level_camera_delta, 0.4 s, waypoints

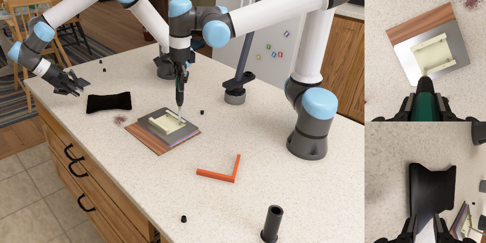R -463 673 1219, 70 70 14, 69 -71 14, 24. L -4 545 1046, 0 100 0, -32 0 95, 29. Camera 761, 1 57 82, 100 -1 0

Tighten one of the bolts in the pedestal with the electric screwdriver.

R500500500 L500504500500500500471
